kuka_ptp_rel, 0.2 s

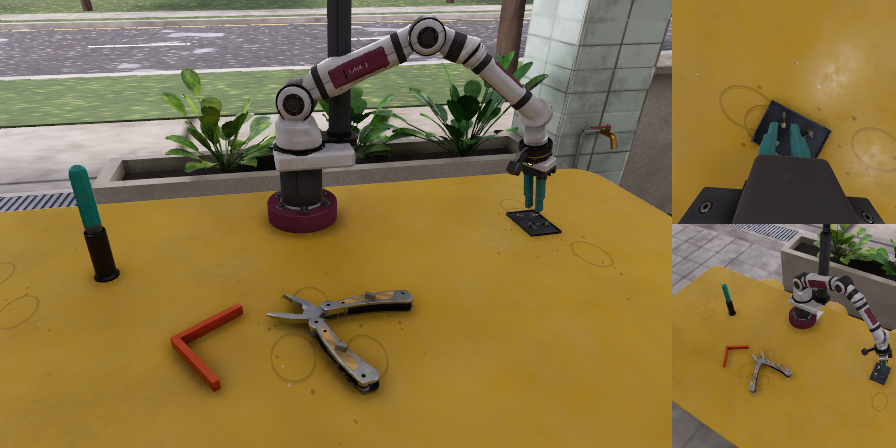R joints -73 58 71 3 47 -65, 118 546 42, -12 25 -96, 91 41 0, 17. Camera 1041 -95 548, -87 15 -48, 17 99 0

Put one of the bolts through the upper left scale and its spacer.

PTP_REL {A1 -0.04, A2 0.42, A3 -0.20, A4 0.14, A5 -0.26, A6 0.02}
